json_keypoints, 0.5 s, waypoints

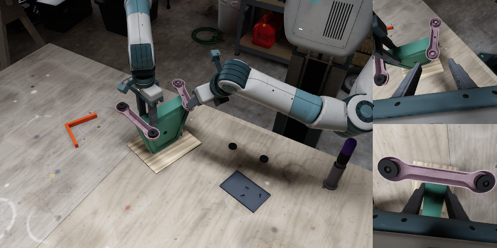R 619 -394 165, 0 0 -100, -29 -96 0, 47. L 531 -242 258, -31 -53 -79, -88 48 2, 68. Base. Camera 1270 158 976, -61 -37 -70, -52 85 0
{"right": {"points": [618.7, -394.0, 284.6, 628.8, -362.3, 164.5, 609.3, -426.3, 164.6]}, "left": {"points": [568.1, -178.1, 352.4, 492.0, -220.6, 258.9, 569.6, -262.9, 256.7]}, "base": [0.0, 0.0, 0.000]}

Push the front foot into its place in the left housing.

{"right": {"points": [618.8, -393.6, 284.1, 627.2, -367.0, 164.0, 610.6, -421.1, 164.2]}, "left": {"points": [560.1, -203.6, 336.1, 484.5, -247.7, 242.8, 562.1, -290.0, 241.9]}, "base": [0.1, -0.2, 0.000]}
